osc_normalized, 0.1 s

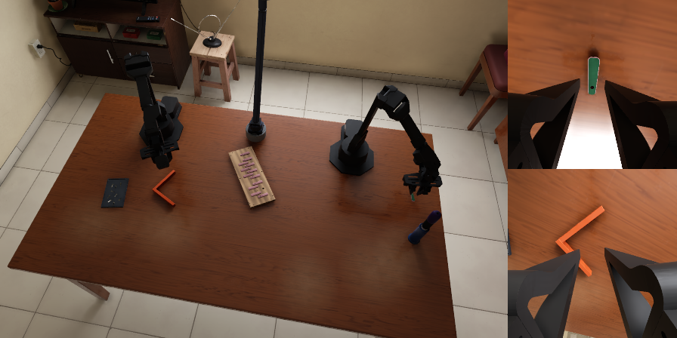R 338 -331 152, 2 1 -100, -49 87 0, 27. L 227 739 29, 1 0 -100, 12 -99 0, 27. Camera 1114 200 1395, -54 -10 -83, -18 98 -1

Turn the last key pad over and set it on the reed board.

[0.000, 0.000, 0.000, 0.000, 0.000, 0.000, 0.19, -0.008, -0.002, -0.013, 0.000, 0.000, 0.000, 0.08]
